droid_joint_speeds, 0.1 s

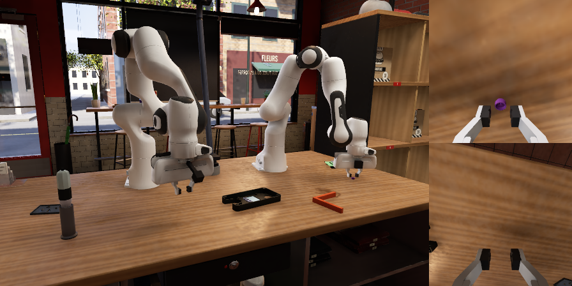R joints -15 13 20 135 -8 34 1, 570 -310 140, -1 -1 -100, 18 -98 1, 26. L joints -32 21 -6 151 15 9 -74, 369 628 24, 0 0 -100, 38 93 -1, 26. Camera 1410 -541 451, -91 36 -18, 37 93 0

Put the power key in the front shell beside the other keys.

[0.00, 0.00, 0.00, 0.00, 0.00, 0.00, 0.00, 0.67, -0.05, 0.08, 0.05, -0.02, 0.03, -0.06, -0.03, 0.68]
